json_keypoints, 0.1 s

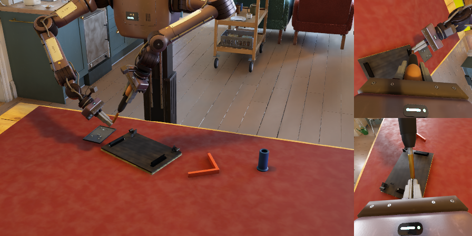R 456 -32 136, 0 78 -63, 100 0 0, 2. L 457 62 276, 0 -50 -86, -66 -65 38, 34. Base. Camera 1922 746 1007, -85 -27 -46, -30 95 -1
{"right": {"points": [455.5, -124.9, 211.7, 444.6, -31.6, 136.2, 466.5, -31.6, 136.2]}, "left": {"points": [457.5, 121.8, 379.3, 439.6, 44.0, 285.8, 475.0, 79.2, 265.3]}, "base": [0.0, 0.0, 0.000]}

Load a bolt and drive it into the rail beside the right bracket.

{"right": {"points": [455.3, -124.6, 212.0, 445.3, -31.3, 136.7, 465.3, -31.2, 136.7]}, "left": {"points": [456.3, 121.6, 379.0, 450.7, 53.9, 279.6, 462.4, 68.0, 271.3]}, "base": [0.0, 0.2, 0.000]}
